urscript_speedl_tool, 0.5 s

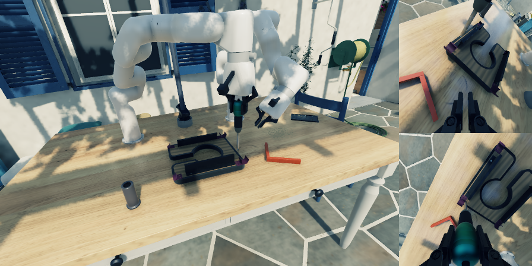R 120 217 603, 0 100 0, -75 0 66, 36. L 246 351 738, -67 71 -23, -68 -45 57, 8. Camera 487, -4 46 89, 100 8 0

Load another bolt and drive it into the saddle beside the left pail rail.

speedl(in_tool([0.007, 0.003, 0.089, 0.00, 0.00, 0.00]), a=5) # right
rq_move(255) # right
speedl(in_tool([-0.076, -0.087, -0.084, 0.22, -0.09, -1.18]), a=5) # left
rq_move(230) # left
